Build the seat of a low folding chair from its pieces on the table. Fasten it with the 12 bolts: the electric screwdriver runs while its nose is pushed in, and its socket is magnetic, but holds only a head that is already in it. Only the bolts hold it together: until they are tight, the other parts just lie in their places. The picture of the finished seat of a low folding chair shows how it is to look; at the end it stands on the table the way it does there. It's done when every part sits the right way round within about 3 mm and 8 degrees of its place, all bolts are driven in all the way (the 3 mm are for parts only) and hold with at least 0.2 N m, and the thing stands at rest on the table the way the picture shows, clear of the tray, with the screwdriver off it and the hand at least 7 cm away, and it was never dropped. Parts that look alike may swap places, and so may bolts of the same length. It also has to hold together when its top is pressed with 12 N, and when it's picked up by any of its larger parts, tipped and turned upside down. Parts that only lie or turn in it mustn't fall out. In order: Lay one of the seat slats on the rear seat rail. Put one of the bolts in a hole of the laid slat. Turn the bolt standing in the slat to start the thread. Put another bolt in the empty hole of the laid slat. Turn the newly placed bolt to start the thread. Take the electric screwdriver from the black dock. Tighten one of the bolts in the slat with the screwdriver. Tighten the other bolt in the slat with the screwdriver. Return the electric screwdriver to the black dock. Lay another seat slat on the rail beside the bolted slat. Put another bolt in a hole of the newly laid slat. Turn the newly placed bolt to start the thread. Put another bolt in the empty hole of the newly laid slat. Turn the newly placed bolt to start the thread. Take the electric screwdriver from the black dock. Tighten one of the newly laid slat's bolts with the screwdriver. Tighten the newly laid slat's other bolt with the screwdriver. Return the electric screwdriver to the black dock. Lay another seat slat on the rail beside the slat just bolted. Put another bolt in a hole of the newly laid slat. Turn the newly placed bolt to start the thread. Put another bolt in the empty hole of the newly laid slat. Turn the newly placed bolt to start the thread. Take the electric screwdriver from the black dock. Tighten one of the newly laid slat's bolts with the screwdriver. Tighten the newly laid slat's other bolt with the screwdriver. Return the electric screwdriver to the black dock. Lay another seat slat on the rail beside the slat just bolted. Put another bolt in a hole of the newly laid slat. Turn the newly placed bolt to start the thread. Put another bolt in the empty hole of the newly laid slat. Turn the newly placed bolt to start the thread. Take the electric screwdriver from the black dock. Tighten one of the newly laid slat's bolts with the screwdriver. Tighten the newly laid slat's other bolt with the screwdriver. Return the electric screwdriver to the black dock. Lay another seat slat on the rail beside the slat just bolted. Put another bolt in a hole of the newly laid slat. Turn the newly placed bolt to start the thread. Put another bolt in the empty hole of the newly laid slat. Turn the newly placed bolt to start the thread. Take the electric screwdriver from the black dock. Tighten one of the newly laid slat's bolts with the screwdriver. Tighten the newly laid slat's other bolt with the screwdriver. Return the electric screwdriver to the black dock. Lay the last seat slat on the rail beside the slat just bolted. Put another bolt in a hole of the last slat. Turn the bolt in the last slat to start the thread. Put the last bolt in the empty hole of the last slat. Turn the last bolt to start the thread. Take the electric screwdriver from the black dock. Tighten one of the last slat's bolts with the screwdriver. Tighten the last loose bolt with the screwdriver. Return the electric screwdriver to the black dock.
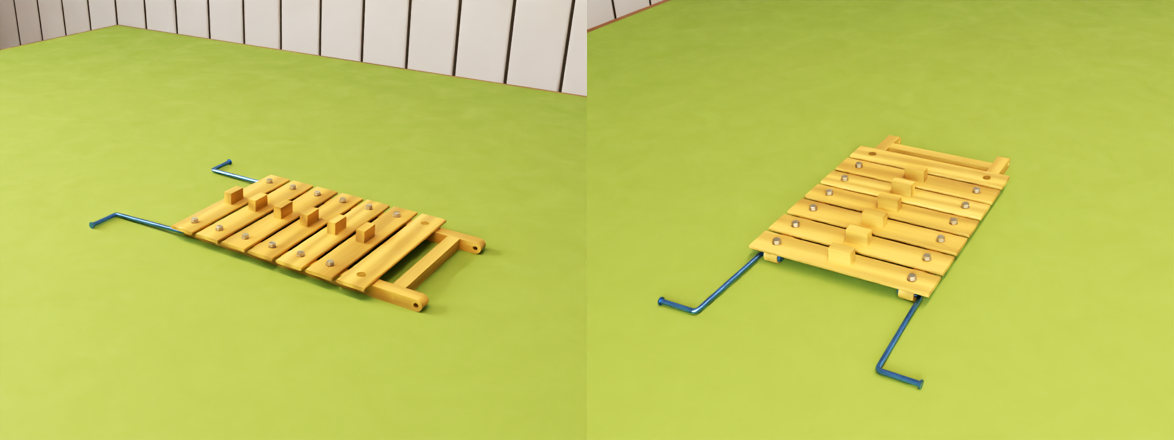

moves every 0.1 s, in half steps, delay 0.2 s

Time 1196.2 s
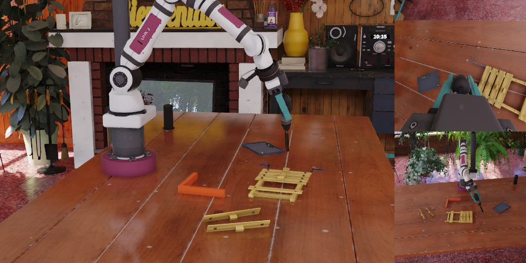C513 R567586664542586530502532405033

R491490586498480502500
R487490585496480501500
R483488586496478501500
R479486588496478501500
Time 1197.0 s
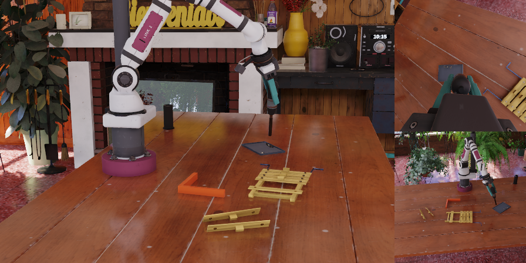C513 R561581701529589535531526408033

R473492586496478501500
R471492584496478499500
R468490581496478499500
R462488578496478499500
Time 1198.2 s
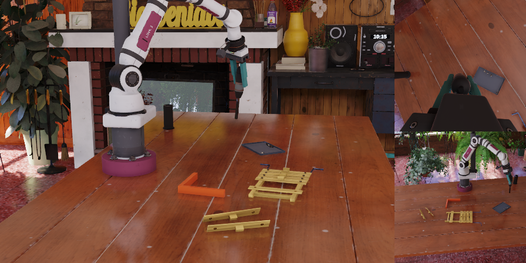C513 R538576750516593534569514429033

R441488570498480498500
R444486568496478497500
R444486566496478497500
R442488566498480498500
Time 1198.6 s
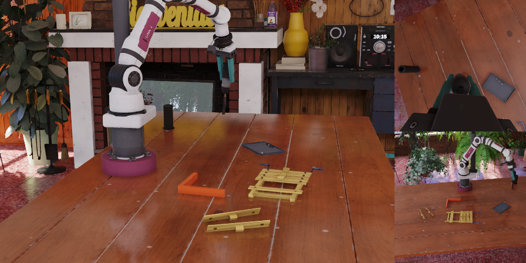C513 R525573767513593533580510441033

R438490565498482498500
R435488563498482498500
R433488560498480498500
R433490558501482496500
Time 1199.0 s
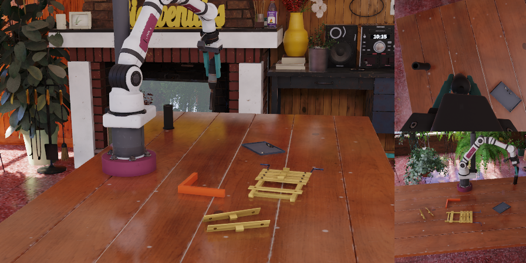C513 R514571779510594532587507451033

R434490556501482496500
R433488552498482498500
R433488548498484498500
R430488547500484498500
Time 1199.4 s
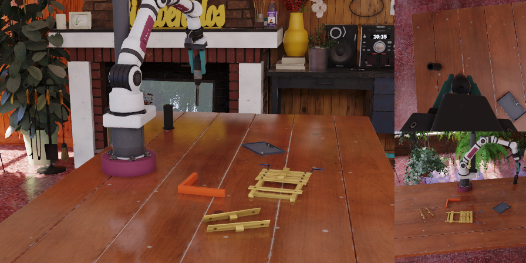C513 R500569792509594532593504464033

R427488549500484498500
R428490545501486496500
R431494539500488498500
R440498533500490498500
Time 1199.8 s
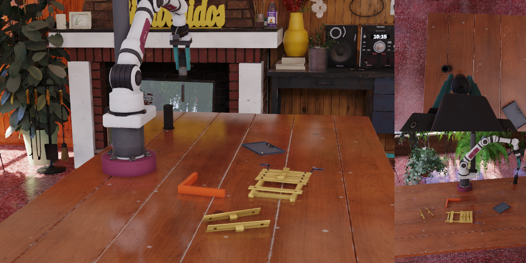C513 R483567803507595531597501476033

R454506528500492498500
R472516517
R488524510502498500500
R495534503
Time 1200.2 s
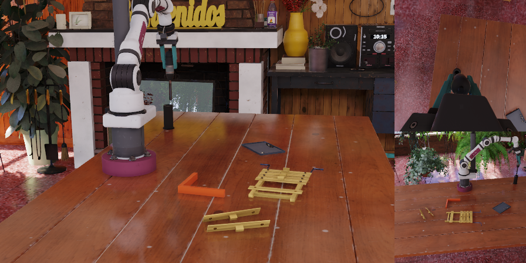C513 R471568810507595532598499483033

R498538500
R502544498
R502552498
R502558498
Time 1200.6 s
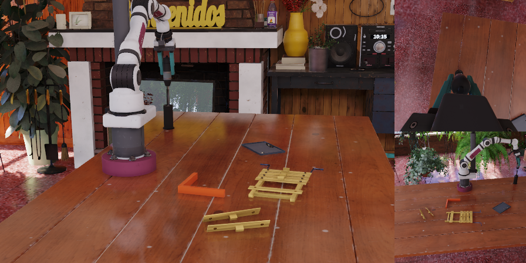C513 R470575811506594532599499483033

R498558500
R498552500
R498540498
R500528498
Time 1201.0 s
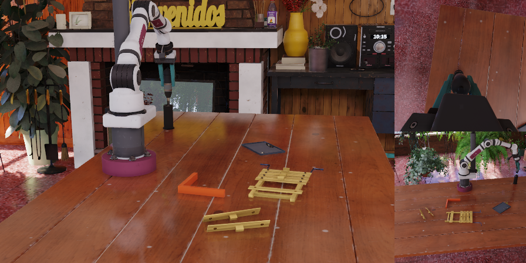C513 R470588811506594532599499483033

R500520498
R500510500
R500506500
R500504500
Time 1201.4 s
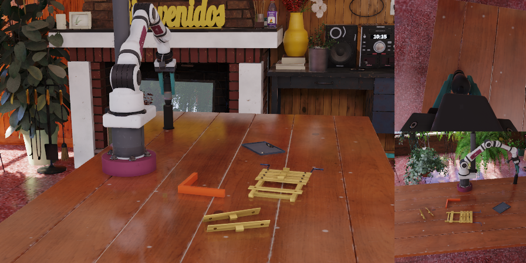C513 R470594811506594532599499483033

R500502500
hold
R500500500
hold
